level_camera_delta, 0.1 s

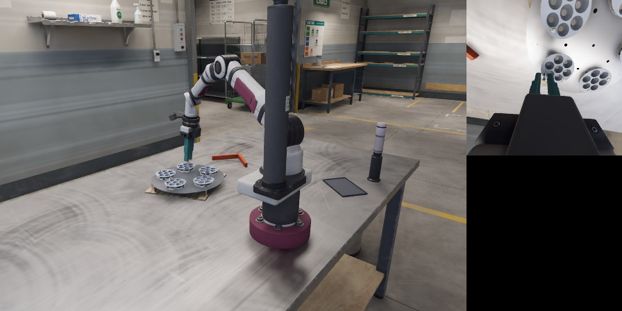R -186 444 1258, -13 99 6, -47 0 -88, 13. Camera 510, 0 33 94, 100 1 0

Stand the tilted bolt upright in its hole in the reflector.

R500501500500500500494
